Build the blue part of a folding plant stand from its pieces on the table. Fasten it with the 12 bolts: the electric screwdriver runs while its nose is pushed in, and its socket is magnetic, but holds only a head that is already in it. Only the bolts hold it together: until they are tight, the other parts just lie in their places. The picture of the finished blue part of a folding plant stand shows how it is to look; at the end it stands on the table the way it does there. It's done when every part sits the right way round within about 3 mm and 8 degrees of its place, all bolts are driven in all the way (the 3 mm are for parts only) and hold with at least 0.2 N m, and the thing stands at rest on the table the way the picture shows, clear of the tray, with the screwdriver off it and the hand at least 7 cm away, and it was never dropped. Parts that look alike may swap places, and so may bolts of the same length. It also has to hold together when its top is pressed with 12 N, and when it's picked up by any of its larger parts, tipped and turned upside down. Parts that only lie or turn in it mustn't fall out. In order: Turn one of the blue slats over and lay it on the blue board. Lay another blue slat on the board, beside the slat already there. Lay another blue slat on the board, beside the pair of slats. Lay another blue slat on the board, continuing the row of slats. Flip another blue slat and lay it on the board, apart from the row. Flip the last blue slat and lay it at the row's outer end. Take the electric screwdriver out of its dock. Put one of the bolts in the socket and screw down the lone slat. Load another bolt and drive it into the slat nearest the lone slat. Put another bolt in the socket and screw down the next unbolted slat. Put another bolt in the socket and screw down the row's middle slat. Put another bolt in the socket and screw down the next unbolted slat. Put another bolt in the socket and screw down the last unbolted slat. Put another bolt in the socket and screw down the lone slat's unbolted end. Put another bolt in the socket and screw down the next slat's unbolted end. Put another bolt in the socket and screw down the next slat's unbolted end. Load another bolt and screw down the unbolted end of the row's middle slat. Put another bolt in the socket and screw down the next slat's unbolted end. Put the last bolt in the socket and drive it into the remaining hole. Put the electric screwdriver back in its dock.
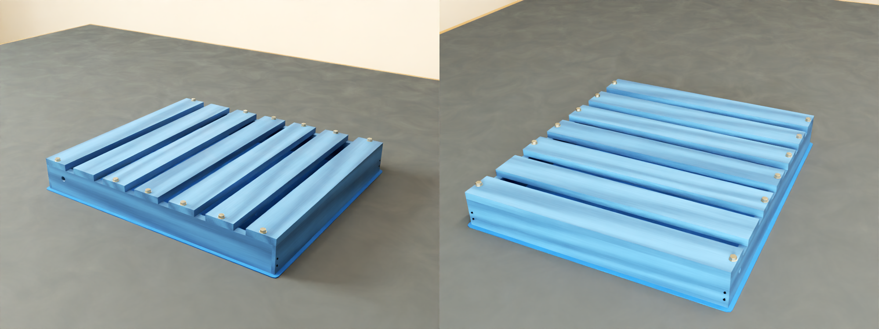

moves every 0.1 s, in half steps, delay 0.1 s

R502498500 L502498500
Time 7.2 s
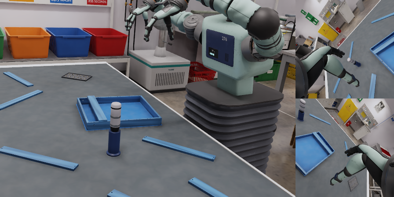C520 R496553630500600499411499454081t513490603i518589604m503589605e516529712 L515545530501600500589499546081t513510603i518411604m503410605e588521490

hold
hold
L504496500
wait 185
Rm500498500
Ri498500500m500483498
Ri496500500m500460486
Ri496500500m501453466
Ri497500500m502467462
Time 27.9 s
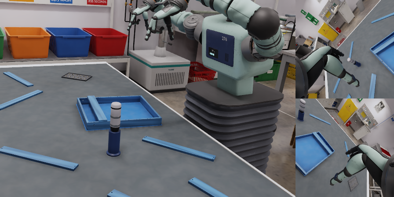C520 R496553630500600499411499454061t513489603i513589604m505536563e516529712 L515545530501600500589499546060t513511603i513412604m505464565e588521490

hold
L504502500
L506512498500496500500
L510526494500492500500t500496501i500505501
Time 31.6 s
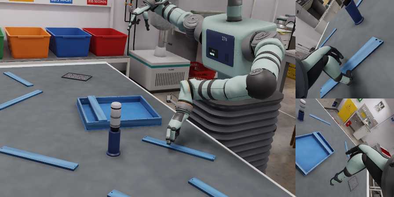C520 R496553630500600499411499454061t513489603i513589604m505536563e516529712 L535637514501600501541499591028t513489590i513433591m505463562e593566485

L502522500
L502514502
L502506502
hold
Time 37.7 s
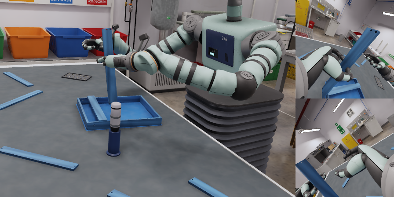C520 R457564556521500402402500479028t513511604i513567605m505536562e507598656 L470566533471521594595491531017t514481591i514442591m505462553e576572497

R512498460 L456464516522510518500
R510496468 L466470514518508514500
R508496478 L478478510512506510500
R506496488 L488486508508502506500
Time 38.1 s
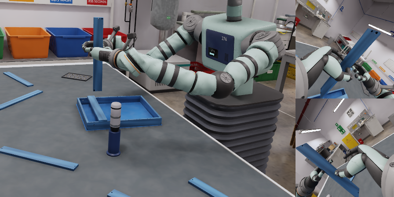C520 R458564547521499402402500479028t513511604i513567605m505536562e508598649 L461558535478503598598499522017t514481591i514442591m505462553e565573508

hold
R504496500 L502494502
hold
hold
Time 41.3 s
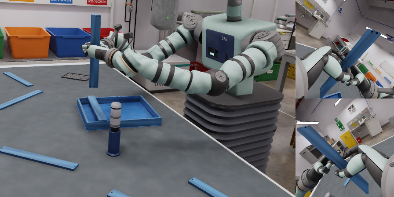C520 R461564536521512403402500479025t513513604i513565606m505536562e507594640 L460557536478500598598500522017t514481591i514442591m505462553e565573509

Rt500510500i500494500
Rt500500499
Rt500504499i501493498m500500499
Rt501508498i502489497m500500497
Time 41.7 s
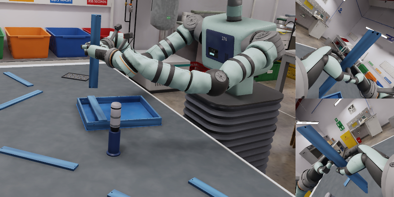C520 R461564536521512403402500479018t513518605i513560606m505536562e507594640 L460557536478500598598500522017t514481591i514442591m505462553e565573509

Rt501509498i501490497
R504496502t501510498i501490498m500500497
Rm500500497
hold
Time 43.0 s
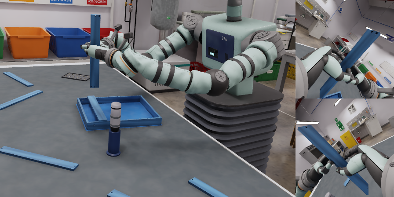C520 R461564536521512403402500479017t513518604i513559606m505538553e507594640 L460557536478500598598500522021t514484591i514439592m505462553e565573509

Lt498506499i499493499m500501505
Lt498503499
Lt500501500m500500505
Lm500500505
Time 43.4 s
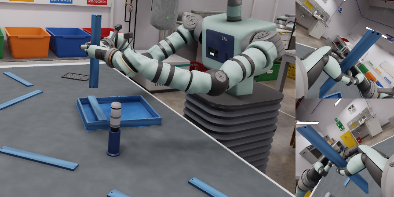C520 R461564536521512403402500479017t512519604i513559606m505538553e507594640 L460557536478500598598500522029t513489591i513432591m505463558e565573509

hold
Lm500501503
hold
hold
hold
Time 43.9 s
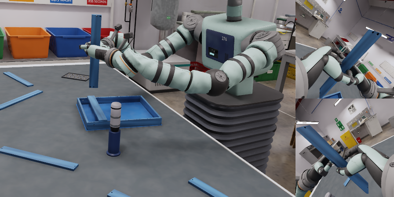C520 R461564536521512403402500479017t512519604i513559606m505538553e507594640 L460557536478500598598500522029t513489591i513432591m505464562e565573509

hold
R502496506 L504496500
R500494512 L506496492
R498494522502500500500 L508496480
R496494536 L512496468498502500500
R496498544504500502500t501510498 L518498460494502500500
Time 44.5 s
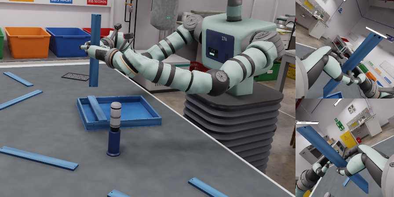C520 R460564540521513403402501479017t512519604i513559606m505538553e506594644 L461557532478500598598500522029t513489591i513432591m505464562e565572508

R498508544512498504500 L526502458488500500500
R502518542520498506500 L536504464482502498500
R508528536526498506500 L546508472474502496500
R512534528530496508500 L552510478468502496500
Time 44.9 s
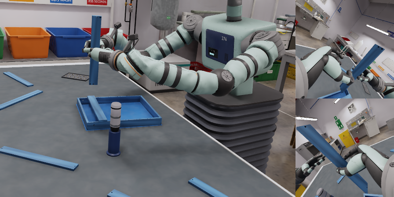C520 R459568549521524405402500478017t512519604i513559606m505538553e504594653 L467559523480511597598501520029t513489591i513432591m505464562e571572501

R512538524534496510500 L554510482466504496500
R512542524536498510500 L552512484466504496500e540480462
R512540524534498510500 L552512484466504496500
R512540524534496510500 L552512484464504494500
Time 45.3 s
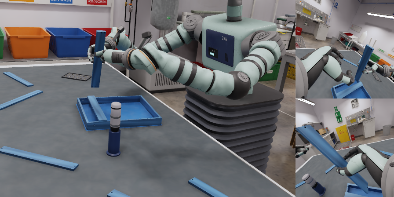C520 R462578555520549415403498476017t513519604i513559606m505538553e502591659 L478563519482537591598503518029t513489591i513432591m505464562e582568491

R512540524536496510500t502510498 L552512484464504494500
R512540524536498510500 L552512484464506496500
R514542522536498510500 L552512486466506496500
R514542522536496510500 L552514486466504494500
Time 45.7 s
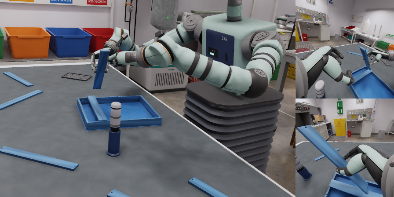C520 R464589561516571431403497474017t513519604i513559606m505538553e500588661 L490568515486561578599504515029t513489591i513432591m505464562e592564485

R512542524534496510500t500510498 L552514486464504494500
R512542522534498510500 L552512486464504494500
R512542522536498510500 L552514486466504494500
R512540522536498510500 L552514486466504494500
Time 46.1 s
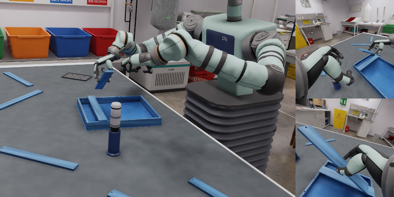C520 R466600566511588453404497471017t513519604i513559606m505538553e499587662 L501572511490580559599503512029t513489591i513432591m505464562e601558481

R514542522534498508500 L552514486464504496500
R514544522534498508500 L550514488464504496500
R512544522536498510500 L550514488466504494500
R512542520532498510500 L552516490466504494500
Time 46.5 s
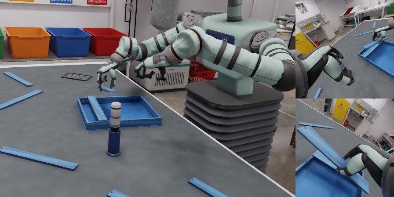C520 R469611572505597478405498469017t513519604i513559606m505538553e499587659 L513577507494593536600503508029t513489591i513432591m505464562e611553479

R510542516528498508500 L552516490466504494500
R508540512522498506500 L548516490466502494500
R506536508512498504500 L544512490470502496500
R504530506506500502500 L536510492476504496500
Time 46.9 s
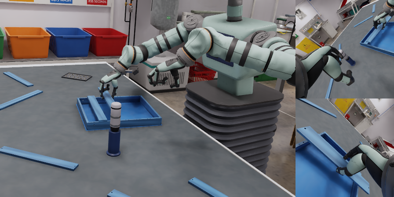C520 R470621575499600497406499467017t513519604i513559606m505538553e501589657 L524582504498599511600501506029t513489591i513432591m505464562e619549478

R502518504502500500500 L524506496484502496500
R500510502 L512502500492500498500
L506498502
hold
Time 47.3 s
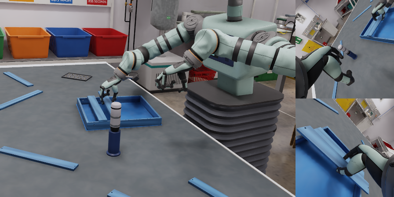C520 R470625575499600499406499467017t513519604i513559606m505538553e501590657 L528584502500600500600500505029t513489591i513432591m505464562e622547478

hold
R502496504
hold
hold
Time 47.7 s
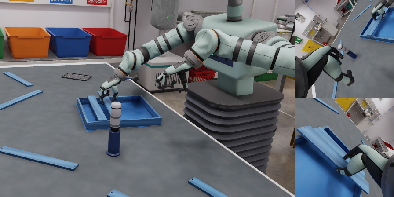C520 R470625576499600499406499467017t513519604i513559606m505538553e501590657 L528584502500600500600500505029t513489591i513432591m505464562e622547478

hold
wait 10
R502498502
R502502502
R500506502498500500500
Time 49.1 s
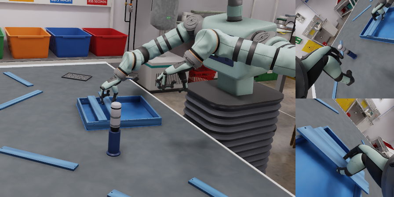C520 R470626576499600499406499467017t513519604i513559606m505538553e501590657 L528584502500600500600500505029t513489591i513432591m505464562e622547478

R498510502498498500500
R498510504
R500510504
R500506502
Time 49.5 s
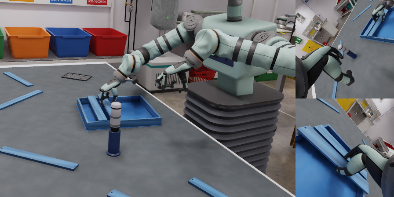C520 R470629576499600498406499466017t513519604i513559606m505538553e502591658 L528584502500600500600500505029t513489591i513432591m505464562e622547478

R500504502
hold
R502500502
hold
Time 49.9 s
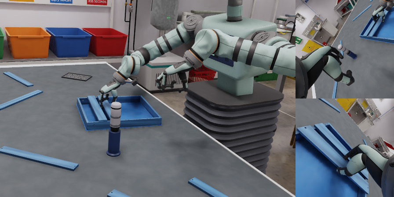C520 R470630576499600498406499466017t513519604i513559606m505538553e502591658 L528584502500600500600500505029t513489591i513432591m505464562e622547478

Rt501509498
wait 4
Rt501508499i501491498
Rt500503499i500496499
R504496502t500499500i500501500
Rt500499500i500501500
Rt500498500i500501500
Rt500497500i500501500
Ri500502500
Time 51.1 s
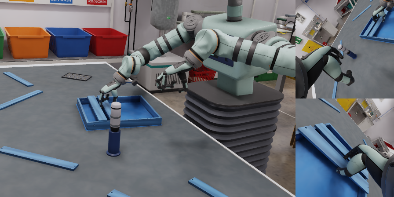C520 R470630576499600498406499466020t513517604i512562606m505538553e502592658 L528584502500600500600500505029t513489591i513432591m505464562e622547478

R502494502t500499500
R500490502
R500484502
R502480502i500501500m500499504
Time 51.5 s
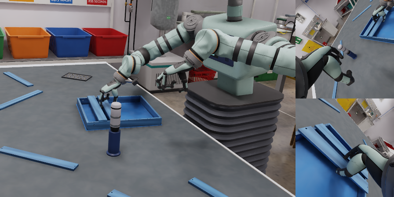C520 R470629576499600498406499466022t513515604i512563606m505538553e502591658 L528584502500600500600500505029t513489591i513432591m505464562e622547478

R502472502m500500505
R500466502m500500505
R500474502m500500505
Rm500499504
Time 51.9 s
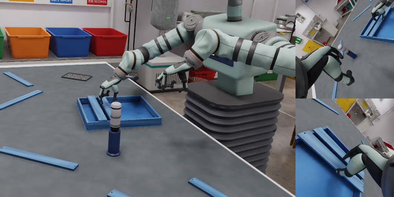C520 R470623576499600498406498466023t513515604i512564606m505537558e501589658 L528584502500600500600500505029t513489591i513432591m505464562e622547478

hold
Rm500500502
hold
Ri500499500
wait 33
R502494504 L502498498
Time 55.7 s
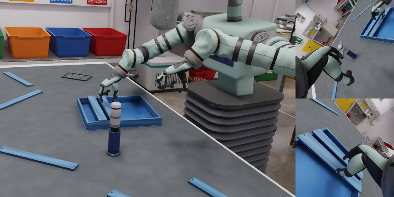C520 R470623576499600498406499466022t513515604i512564606m505537562e501589658 L528584502500600500600500505029t513489591i513432591m505464562e622547478

R502488510498496502500 L508504492498498500500
R502476520498492502500 L516512482498492500500
R500462536500486500500 L528522466500488500500
R502448548502478498500 L536532452500484500500
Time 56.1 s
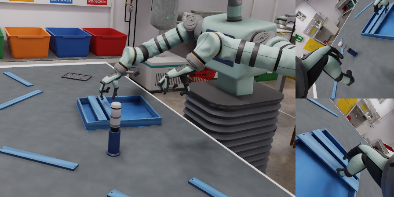C520 R470618580498600497408497460022t513515604i512564606m505537562e500587664 L531587497500600500600500510029t513489591i513432591m505464562e627546478

R502434558502474498500 L544540440500480500500
R500428566500472500500 L548546434500476500500
R499426570500470500500 L548548432500476500500
R499424570500470498500 L548548432498476498500
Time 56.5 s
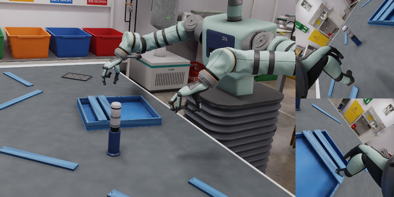C520 R470603594499600497419497442022t513515604i512564606m505537562e498578680 L541598483500600501596500527029t513489591i513432591m505464562e638543480

R498424568502470498500 L551546430498476498500
R500428566502470498500 L550546432500478500500
R500434558500474498500 L550548432500478500500
R500446548500478498500 L550548432498476500500
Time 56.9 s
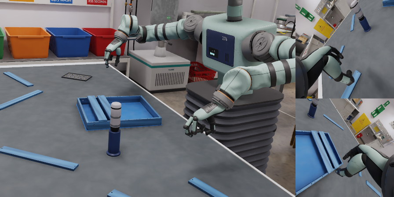C520 R470588608499600498433498425022t513515604i512564606m505537562e501567694 L552609467501600501590499543029t513489591i513432591m505464562e644540482

R500462534500484498500 L548548432498476500500
R500476520502492500500 L548548432498476500500
R502488510 L549548430498476500500
L548546432500478500500
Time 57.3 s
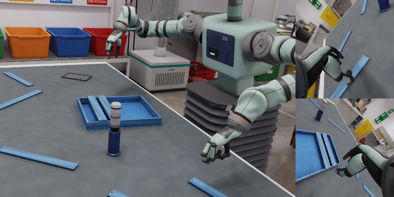C520 R470583613500600499439499421022t513515604i512564606m505537562e502563698 L563620451500600501581499559029t513489591i513432591m505464562e646542483

L544542440498480500500
L536532452498482500500
L524522468498488500500
L514512482498492500500
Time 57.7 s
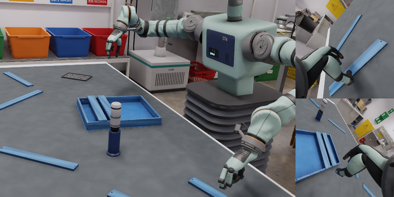C520 R470583613500600499439499421022t513515604i512564606m505537562e502562698 L570629440500600501573499569029t513489591i513432591m505464562e646547483

L508502494
L502498500
hold
hold
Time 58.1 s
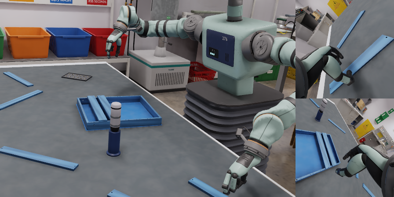C520 R470583613500600499439499421022t513515604i512564606m505537562e502562698 L571630439500600500571500570029t513489591i513432591m505464562e646548482

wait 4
L502498502
L502504502
L502514502
L502524502
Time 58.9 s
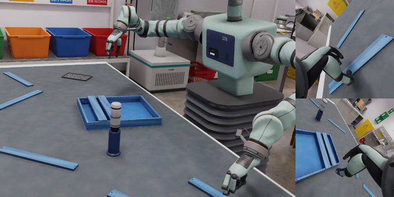C520 R470583613500600499439499421022t513515604i512564606m505537562e502562698 L571631439500600500571500570029t513489591i513432591m505464562e646549482

L504530500
L504534502
L502530502
L500520502
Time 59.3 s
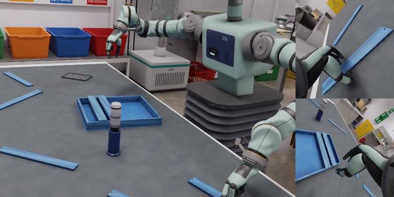C520 R470583613500600499439499421022t513515604i512564606m505537562e502562698 L572639439500600500571500570029t513489591i513432591m505464562e645555482

L500512502
L502504502
L502502502t499500500
R500498500
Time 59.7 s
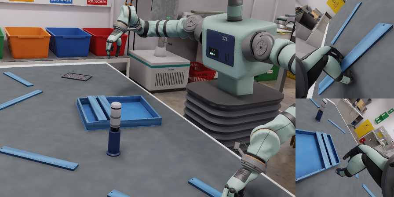C520 R470583613500600499439499421022t513515604i512564606m505537562e502562698 L572641439500600500571500570028t513488591i513432591m505464562e645557482

hold
Lt499501500
R502496500
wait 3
Lt500501500
hold
hold
L502502502
Li500501500
Lt501494500i501506500
Lt502488500i501512501
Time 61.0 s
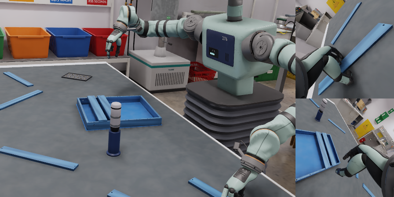C520 R470583613500600499439499421022t513515604i512564606m505537562e502562698 L571641439500600500571500570028t513489590i513433591m505464562e645557482

Li501512501
Li500505500
Lt500501500i500501499
Lt499503499i500503498m500500499
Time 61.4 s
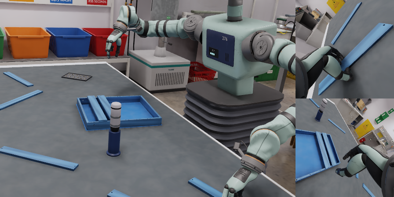C520 R469583613500600499439499421022t513515604i512564606m505537562e502562698 L572641439500600500571500570017t514481591i514440592m505464562e645557482

Lt499500499i501506498m500500497
Lt500498499i501507498
Lt500496500i501508499m500500497
L502500502t500495499m500500497
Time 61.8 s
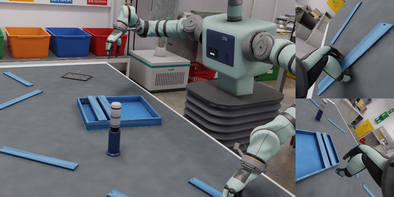C520 R470583613500600499439499421022t513515604i512564606m505537562e502562698 L571641439500600500571500570017t514482590i514441591m505464559e645557482

Lt500495499
Li501508498m500500497
hold
Lm500500497
hold
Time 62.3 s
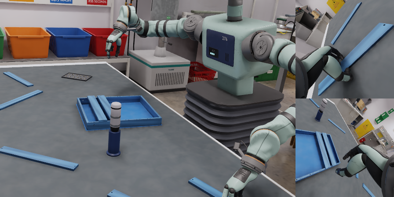C520 R470583613500600499439499421022t513515604i512564606m505537562e502562698 L571641439500600500571500570017t514482591i514441591m505464554e645557482

Lm500499498
hold
Lm500499499
hold
R500498506 L502498502
R494498516 L502494502
R486496532 L502482502
